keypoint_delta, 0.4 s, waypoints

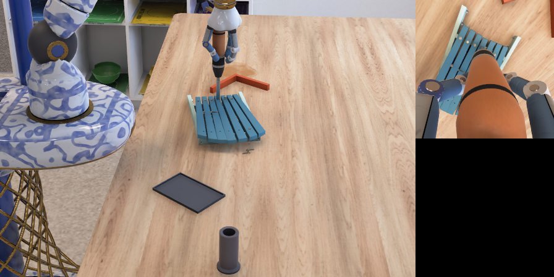R 45 724 1791, 1 100 8, 100 -1 8, 24, tips 0 -21 147, 16 11 146, -16 9 146. Base. Camera 903, 0 48 88, 100 0 0

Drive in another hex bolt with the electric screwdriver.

R500500501505500502496500501t500503499i501499500m500500500 B500500500
